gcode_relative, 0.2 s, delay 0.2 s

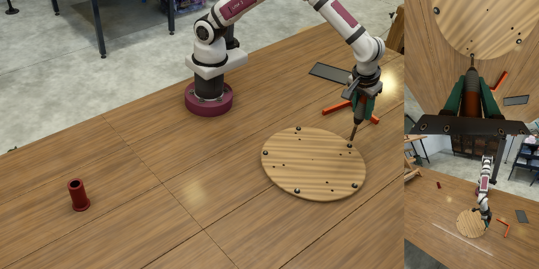R 450 211 145, 0 31 -95, -100 -1 0, 32. Camera 895 -709 867, -59 45 -67, 60 80 1

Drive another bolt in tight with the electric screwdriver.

G91 G1 X0.2 Y0.1 Z-4.0 A0.0 B0.0 C0.0 S0.4
